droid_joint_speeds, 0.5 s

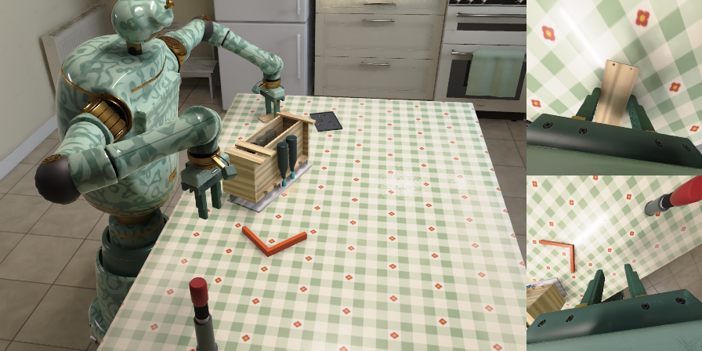R joints 140 78 -115 122 -117 120 25, 397 -369 1013, 0 0 -100, -39 -92 0, 36. L joints 73 92 -92 90 111 -71 59, 353 595 774, 0 -1 -100, -68 74 -1, 49. Torso joints 255. Base. Camera 739 -1306 1723, -19 82 -54, 98 20 -4

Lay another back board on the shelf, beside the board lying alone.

[0.00, 0.00, 0.00, 0.00, 0.00, 0.00, 0.00, 0.67, 0.10, 0.12, 0.21, 0.23, 0.08, -0.38, 0.13, 0.59, 0.000, 0.000, 0.000, 0.000]
